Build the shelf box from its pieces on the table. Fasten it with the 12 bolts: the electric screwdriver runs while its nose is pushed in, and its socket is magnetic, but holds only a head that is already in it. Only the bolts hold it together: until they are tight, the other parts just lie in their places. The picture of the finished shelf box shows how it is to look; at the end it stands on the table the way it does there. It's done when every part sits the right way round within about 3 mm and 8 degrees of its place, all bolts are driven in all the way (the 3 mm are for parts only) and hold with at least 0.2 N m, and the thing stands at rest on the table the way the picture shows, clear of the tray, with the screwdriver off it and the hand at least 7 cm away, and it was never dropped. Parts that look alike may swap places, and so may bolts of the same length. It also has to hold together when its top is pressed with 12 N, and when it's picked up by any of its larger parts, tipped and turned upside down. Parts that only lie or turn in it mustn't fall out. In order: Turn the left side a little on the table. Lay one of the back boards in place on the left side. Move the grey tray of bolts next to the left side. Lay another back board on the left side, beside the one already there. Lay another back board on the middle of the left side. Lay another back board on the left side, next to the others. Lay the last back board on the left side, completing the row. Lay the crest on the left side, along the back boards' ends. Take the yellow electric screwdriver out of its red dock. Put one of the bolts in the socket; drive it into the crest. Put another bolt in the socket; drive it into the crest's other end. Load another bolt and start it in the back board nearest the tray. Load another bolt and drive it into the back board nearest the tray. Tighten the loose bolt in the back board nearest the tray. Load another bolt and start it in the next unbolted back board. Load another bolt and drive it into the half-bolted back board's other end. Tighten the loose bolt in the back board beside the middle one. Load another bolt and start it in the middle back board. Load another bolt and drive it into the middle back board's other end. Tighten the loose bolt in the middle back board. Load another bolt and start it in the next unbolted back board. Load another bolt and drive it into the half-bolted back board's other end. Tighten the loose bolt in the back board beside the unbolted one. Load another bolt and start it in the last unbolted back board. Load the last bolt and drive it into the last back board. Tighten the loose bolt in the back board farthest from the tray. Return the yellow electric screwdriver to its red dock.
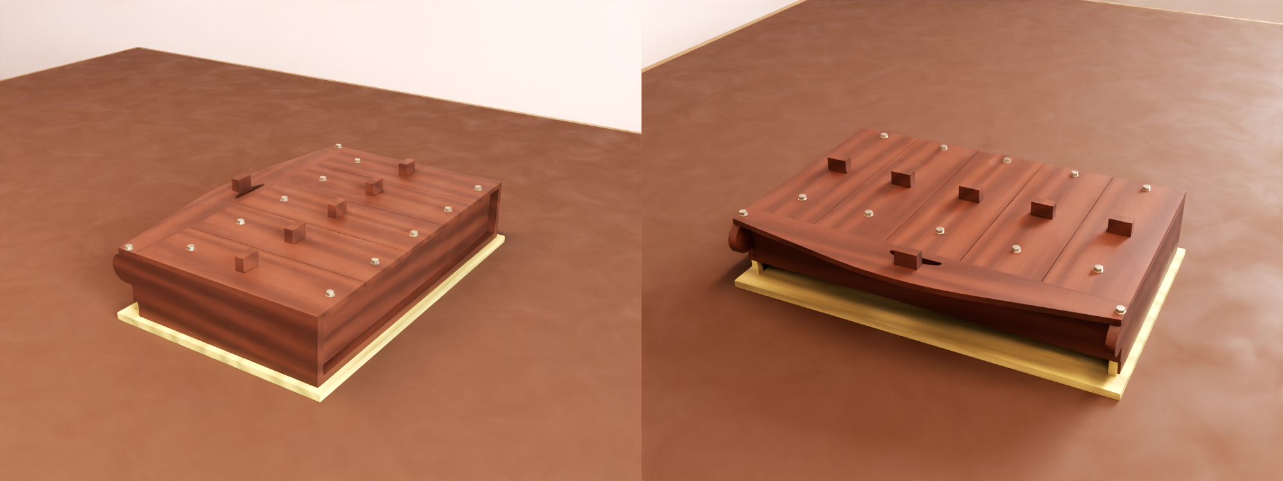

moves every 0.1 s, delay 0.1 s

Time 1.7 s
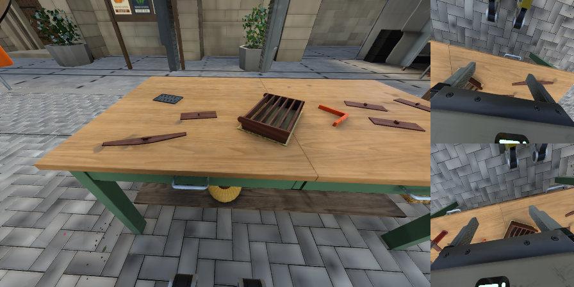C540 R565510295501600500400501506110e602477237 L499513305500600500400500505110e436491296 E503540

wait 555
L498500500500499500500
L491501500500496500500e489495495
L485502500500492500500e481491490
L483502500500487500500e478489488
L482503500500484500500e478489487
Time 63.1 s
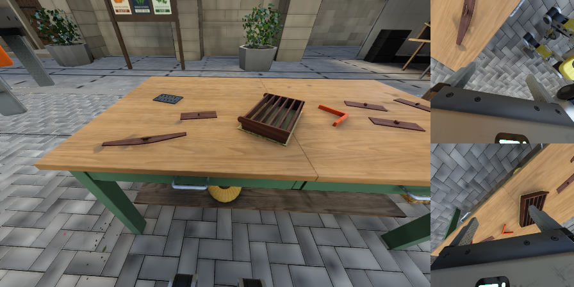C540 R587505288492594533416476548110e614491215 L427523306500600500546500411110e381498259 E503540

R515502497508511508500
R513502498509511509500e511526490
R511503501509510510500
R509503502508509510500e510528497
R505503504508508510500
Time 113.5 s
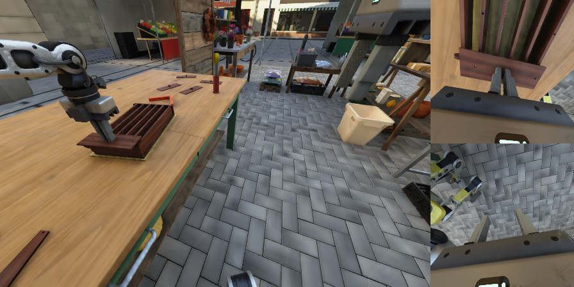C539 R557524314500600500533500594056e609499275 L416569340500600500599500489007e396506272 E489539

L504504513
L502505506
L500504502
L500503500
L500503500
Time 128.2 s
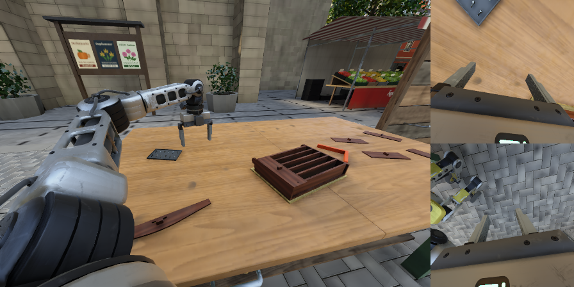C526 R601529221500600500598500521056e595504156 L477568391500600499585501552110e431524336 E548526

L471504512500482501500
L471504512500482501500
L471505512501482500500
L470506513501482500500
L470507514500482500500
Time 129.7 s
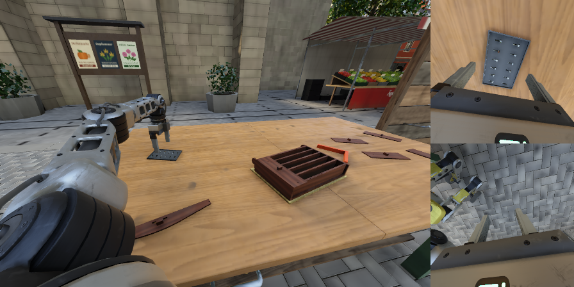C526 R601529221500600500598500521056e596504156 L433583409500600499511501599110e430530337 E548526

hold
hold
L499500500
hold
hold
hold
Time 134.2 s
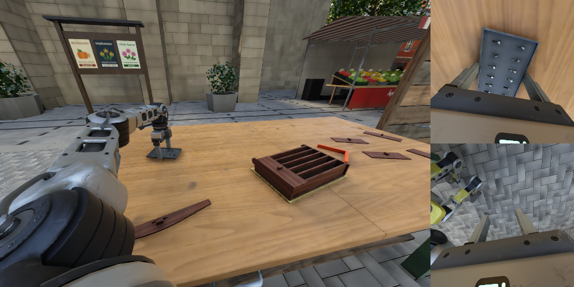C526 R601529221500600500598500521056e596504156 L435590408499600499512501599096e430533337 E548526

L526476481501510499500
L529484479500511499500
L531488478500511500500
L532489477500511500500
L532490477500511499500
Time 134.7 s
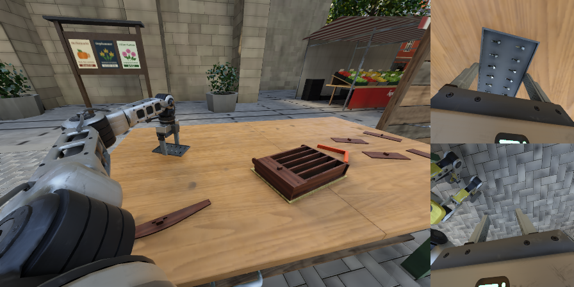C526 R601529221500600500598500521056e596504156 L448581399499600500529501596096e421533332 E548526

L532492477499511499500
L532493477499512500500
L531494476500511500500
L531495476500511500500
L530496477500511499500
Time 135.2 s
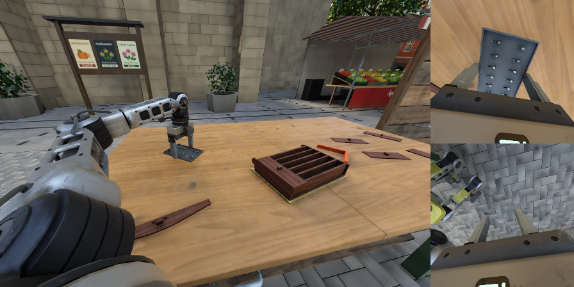C526 R601529221500600500598500521056e596504156 L465578386499600500549501587096e420534331 E548526

L530496477500511499500
L530497477500511500500
L530497477500511500500
L530498476499511500500e510491505
L531499476499511500500
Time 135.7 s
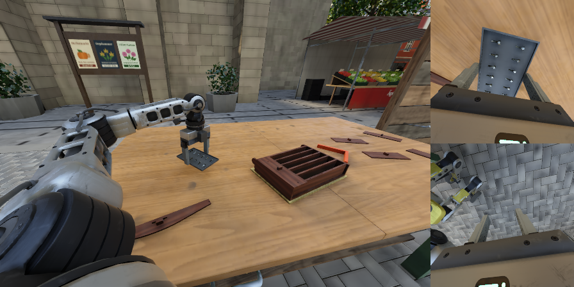C526 R601529221500600500598500521056e595504156 L482578374499600500566501575096e423533333 E548526

L531500477500511500500
L530502477500511500500e515490506
L530504478500511499500
L529505479500511499500
L528508479500511500500
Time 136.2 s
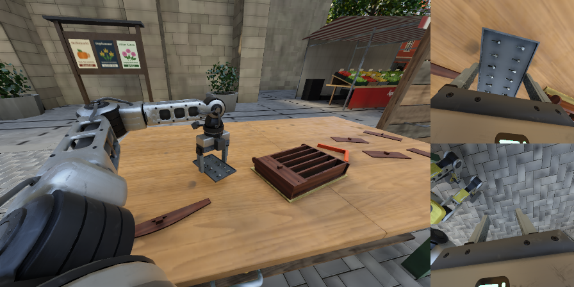C526 R601528221500600500598500521056e595504156 L498579361499600500580501560096e431526336 E548526

L527511480500510500500
L525514481500509500500
L518515487500507500500
L510514492e510498503
L504509497
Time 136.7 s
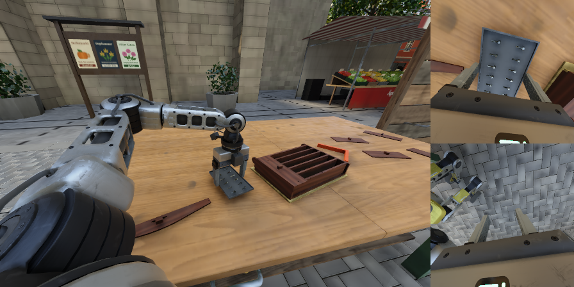C526 R601528221500600500598500521056e595504156 L512587351499600500590501544096e441524340 E548526

L501504499
L500501500
L500501500
L500501500
L500501499
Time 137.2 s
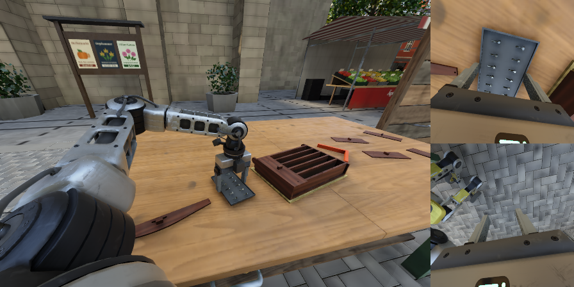C526 R601529221500600500598500521056e595504156 L513592350499600500590501544096e443525341 E548526

hold
hold
L500497500
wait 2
L500500500500500500514
L500500500500500500512
hold
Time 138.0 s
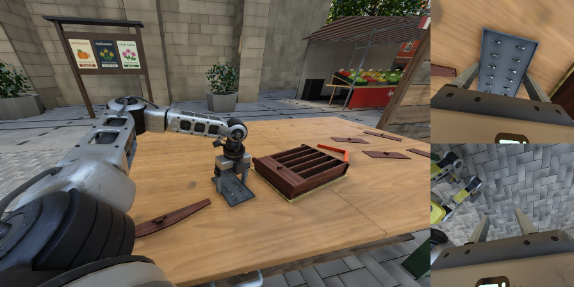C526 R601529221500600500598500521056e595504156 L513593350499600500590501544104e443525341 E548526

hold
hold
hold
hold
hold
hold
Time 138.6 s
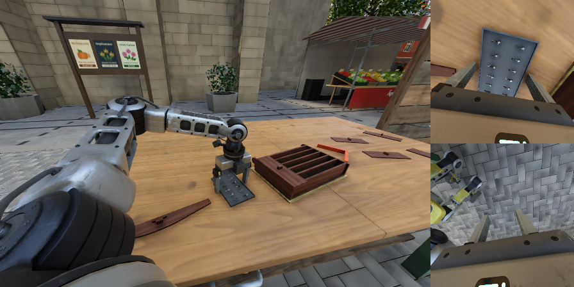C526 R601529221500600500598500521056e595504156 L513593350499600500590501544108e443525341 E548526

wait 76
L500499500
L500492499500501500500
L501483499500502500500
L503480499500507500500
L504481500500513500500
L506483499500517500500
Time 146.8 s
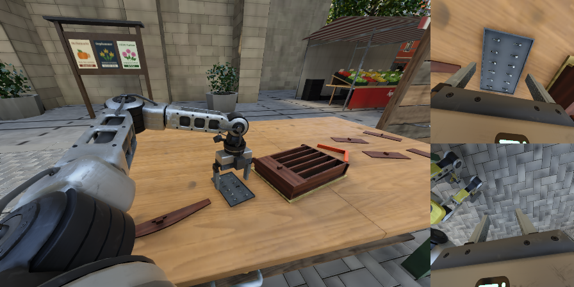C526 R601529221500600500598500521056e595504156 L513587350499600500592501540108e443524341 E548526

L508484498500518500500
L510484498500518500500
L511485498500518500460e510490500
L511486498500518500460
L512487497500518500460
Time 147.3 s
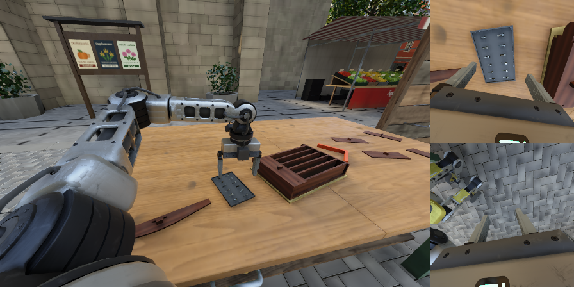C526 R601529221500600500598500521056e595504156 L518578349499600500600501507093e446520341 E548526

L513487497500518500460
L513487496500518500470
L513488496500518500500
L513488497500518500500
L513488497500518500500
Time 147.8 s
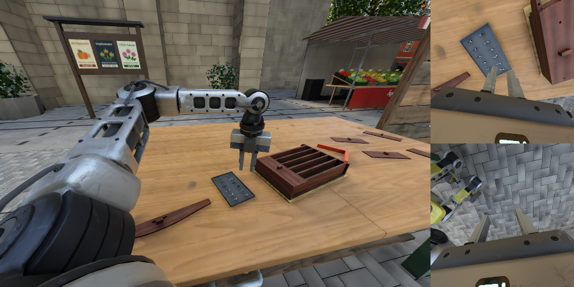C526 R601529221500600500598500521056e595504156 L525571347499600500596501473023e453517341 E548526

L513488496500518500500
L513489496500518500500
L514489497500518500500
L514490497500518500500
L514489496500518500500e513492498
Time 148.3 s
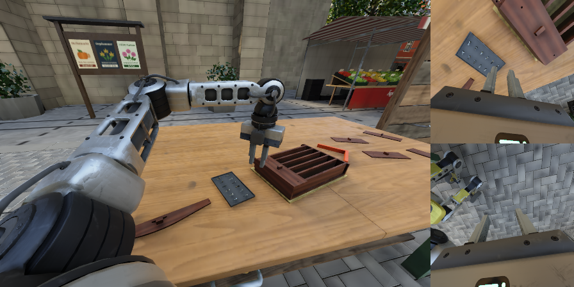C526 R601529221500600500598500521056e595504156 L532565346499600501581501442023e460514341 E548526

L514489497500518500500
L514489497500518499500
L514491497500518500500
L514490496500518500500
L514490495500518500500
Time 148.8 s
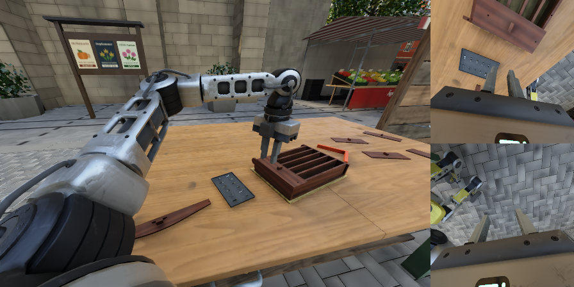C526 R601529221500600500598500521056e596504156 L540560344499600501557501418023e468512340 E548526

L514490496500518500500
L515490496500518500500
L515490496500518500500
L513491496500518500500
L512491496500516500500
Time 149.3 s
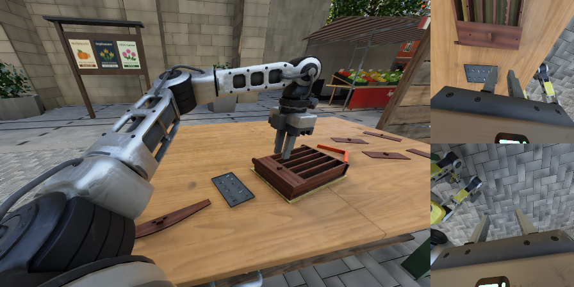C526 R601529221500600500598500521056e595504156 L547554341499600500525500403023e477510338 E548526

L512492497500512499500
L511492497500507499500
L507495498500503500500
hold
hold
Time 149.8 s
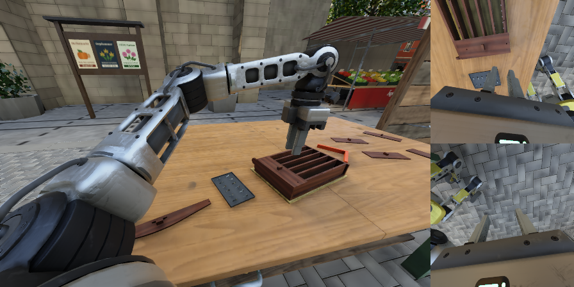C526 R601529221500600500598500521056e595504156 L553550340500600500506500400023e483509336 E548526

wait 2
B500500499
R500500498 L502500499500501500500 B502500493
R500500493500502500500 L507500496500502500500 B504500482
R501500487500504500500 L515500492500503500500 B507500470
R500500482500505500500 L519500489500505500500 B509500458
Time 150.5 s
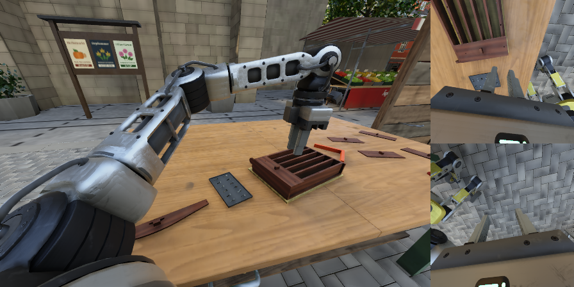C526 R601529220500600500598500520056e595505155 L555550339500600500505500400023e484509335 E548526

R499500481500505500500e493507485 L520500488500505500500 B512499448
R499500481500504500500e489502483 L519501488500505500500e519497489 B514499439
R499500483500504500500e489500485 L517500489500504500500 B516499433
R498500486500504500500e491499488 L514499491501503500500 B517499428
R498500489500503500500 L511500493501503500500 B517499424
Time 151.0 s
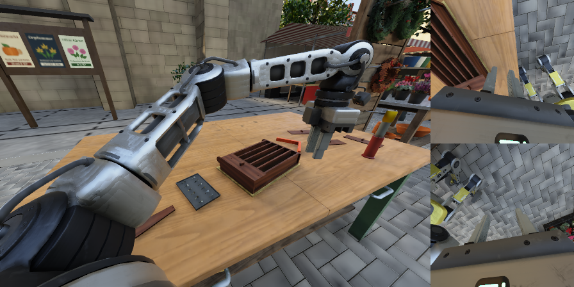C526 R601529210500600500599500512056e591507147 L564549333500600500496500400023e494507330 E548526

R499500492500502500500e494500494 L508501495500503500500 B517499422
R500501496 L505500496 B517499423
R500500500 L501500499 B517499427
R500499501 L498500502500499499500 B516499431
R500499504499499500500 L494500504500498499500 B514499437
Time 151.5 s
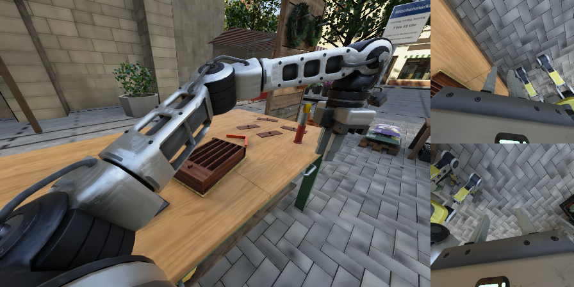C526 R600529207500600501600500508056e589507144 L568549330499600500492500400023e498507328 E548526

R501500508499498500500e506498508 L491500506500498500500 B512499446
R502500512500496500500e510501511 L488500508500497500500 B510499456
R502500515500496500500e510499513 L485500510500496500500 B508500466
R501500517500496500500 L482500511500495500500 B506500477
R500500520500495500500e506494515 L480500513500495500500 B503500490
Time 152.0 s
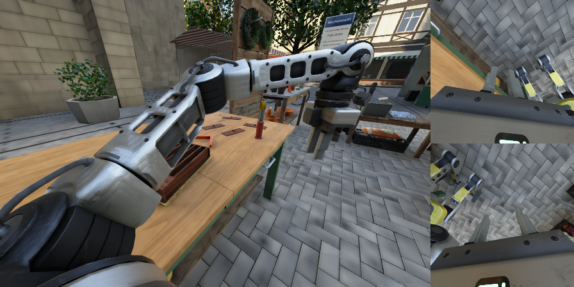C526 R601529212500600500599500513056e592507149 L563550334500600500497500400023e492508331 E547526

R500500520500495500500 L480500512500495500500 B503500498
R500500517500496500500 L482499510500496500500 B508500501
R500500511500497500500e504498508 L488500506500497500500 B516500500
L496501503 B524500500
R501500502 L499501501 B532500500
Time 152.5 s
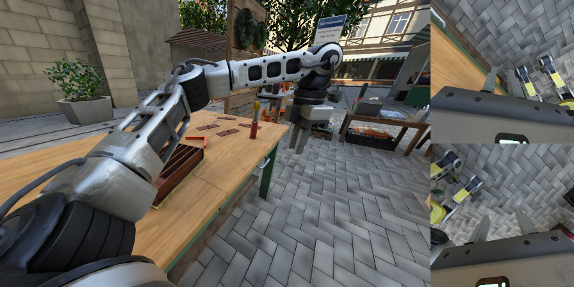C526 R601529221500600500598500521056e595503156 L554549339500600500506500400023e483508335 E548526

B539500500
B545500500
R501501500 L501500500 B550500500
B555500500
B559500499
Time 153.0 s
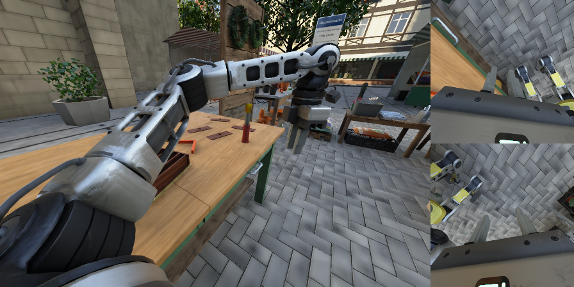C526 R601529221500600500598500521056e595503156 L553549340500600500506500400023e483508335 E548526

B563500499
B567500500
B569500500
B571500500
B571500500
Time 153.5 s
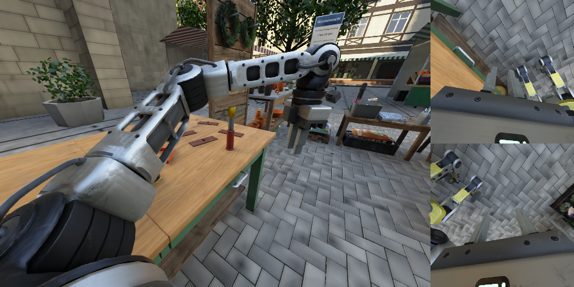C526 R601529221500600500598500521056e595503156 L553549340500600500506500400023e483508335 E548526

B571500500
B571500500
B569500500
B567500500
B564500500
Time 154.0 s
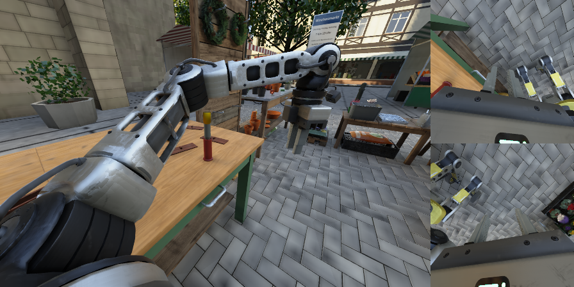C526 R601529221500600500598500521056e595503156 L553549340500600500506500400023e483508335 E548526

B560500500
B555500500
B550500500
B544500500
B538500500
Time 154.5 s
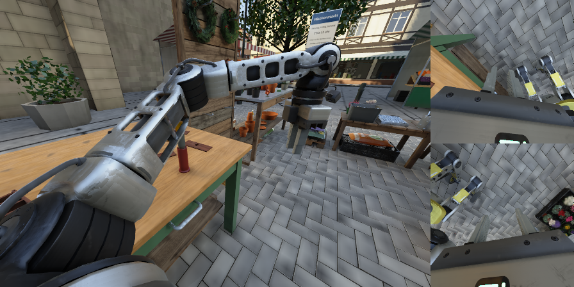C526 R601529221500600500598500521056e595503156 L553549340500600500506500400023e483508335 E547526

B532500500
B525500500
B517500500
B509500500
B504500501
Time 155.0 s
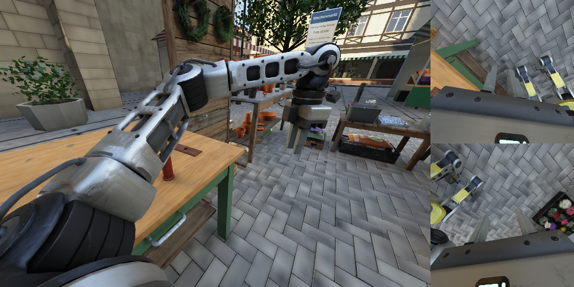C526 R601529221500600500598500521056e595503156 L553550340500600500506500400023e482508335 E547526

R499500501500499500500 L498500501 B505500507
R500500506500498500500 L493500504500498500500 B510500517
R500500513500497500500 L487501508500497500500 B517500527
R500500517500496500500 L483500509500496500500 B523501537
R500500517500496500500 L483500508500496500500 B528501546
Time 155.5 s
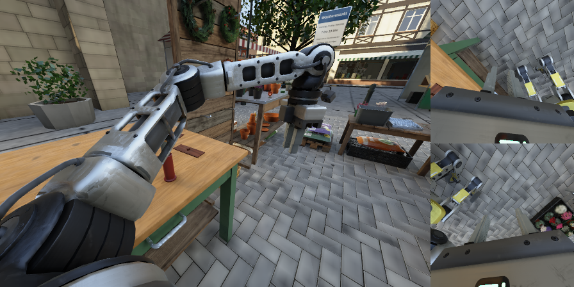C526 R601529224500600500597500523056e595502158 L550549341500600501508501400023e480508336 E548526

R499500517500496500500 L483500508500496500500 B533502554
R499500515500496500500 L484501507500496500500 B537502561
R500500513500496500500 L485501507499496500500 B541502567
R500500511500497500500 L487500506499497500500 B544503573
R499500510500497500500 L489500504500497501500 B546503576
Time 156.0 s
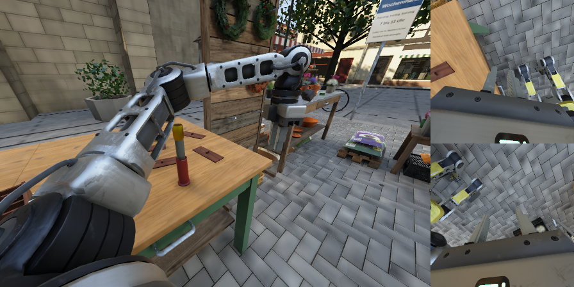C526 R601529232500600500595500531056e596499165 L541550345500600500516500401023e471509339 E548526

R499500509 L490500504 B547504579
R499500506501499500500 L493500502500499500500 B548504580
R499500504501499499500 L495500501500499500500 B548504580
L499500500 B547503578
R500500499500500500500 B546503576
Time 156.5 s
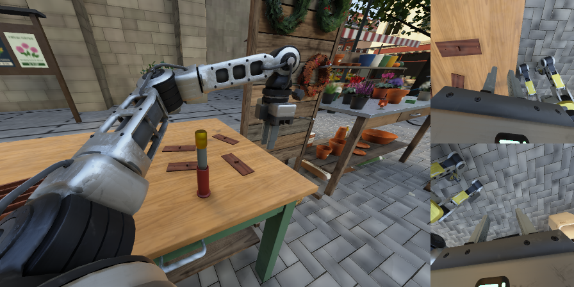C526 R601529236500600500594500534056e597498168 L537550347500600500519500402023e467510339 E548526

R500500497 L503500499500501500500 B543503572
R500500495500501500500 L506500499 B540503567
R500500492500502500500 L508500497500502500500 B536502560
R501500490500503500500 L510500495500503500500 B532501553
R501500488500503500500 L512500495500503500500 B527501545
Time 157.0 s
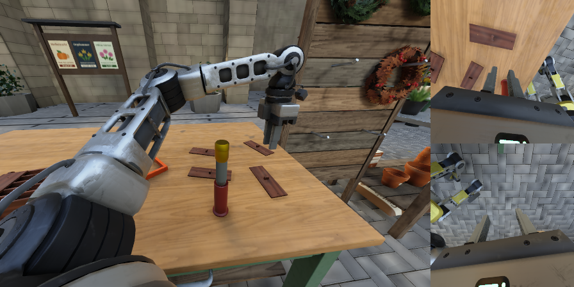C526 R601529234500600500594500533056e597499166 L539550346500600500518500402023e469510339 E548526

R500499487500503500500 L514499494500503500500 B522501536
R500500486500504500500 L515499493500504500500 B516500526
R501500484500505500500 L517499492500504500500 B510500516
R501500483500504500500 L518500491501504500500 B504500507
R500500484500504500500 L517500492501504500500
